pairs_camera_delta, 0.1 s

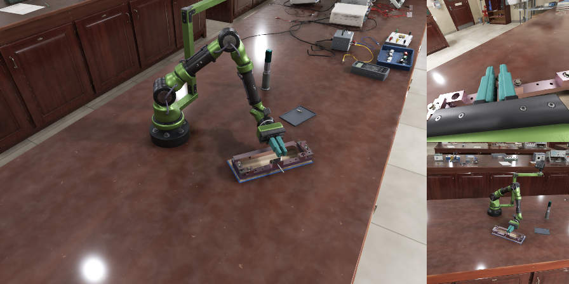R 245 37 1108, 28 73 -62, -96 20 -20, 11. Camera 1572, -2 -77 -63

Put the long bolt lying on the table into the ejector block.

position x=-1 y=+1 z=+0 grip=-10
